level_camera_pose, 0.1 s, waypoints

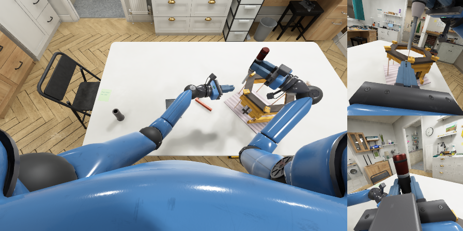R 357 444 459, -71 -2 71, 71 0 71, 30. L 307 609 457, 98 10 18, 18 0 -98, 2. Base. Head 0 64. Camera 826, 0 90 44, 100 0 0
R589611365429498571571500571030 L577652364598510518518500402002 B500500500 E500500

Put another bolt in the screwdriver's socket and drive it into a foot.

R582611364424499565565500576000 L577652364598510518518500402000 E501500
